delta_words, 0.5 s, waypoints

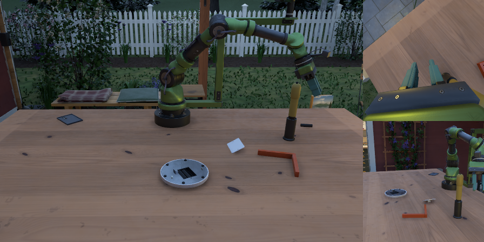R 547 349 1160, 45 87 -21, -46 2 -89, 30. Camera 539, 0 38 92, 100 0 0

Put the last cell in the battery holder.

R right 20 down 136 away 79 tipnear 3 ccw 18 tipright 4
